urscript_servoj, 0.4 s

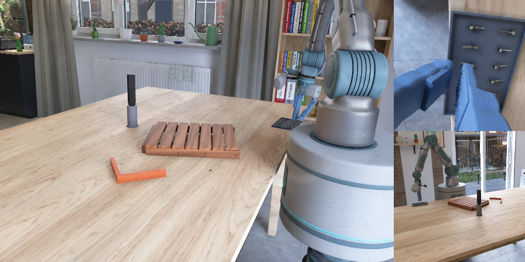R joints 72 32 122 15 24 20, 200 -432 40, 12 -1 -99, 95 -28 12, 8. Torso joints 117. Base. Camera 66 942 405, 37 -87 -32, -92 -40 3
servoj([1.2544, 0.5590, 2.1284, 0.2626, 0.4228, 0.3481])
rq_move(231)
set_torso([0.117])
set_base([0.000, 0.000, 0.0000])

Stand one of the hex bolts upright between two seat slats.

servoj([1.3552, 0.5697, 2.2143, 1.0490, 0.4454, -0.0487])
rq_move(229)
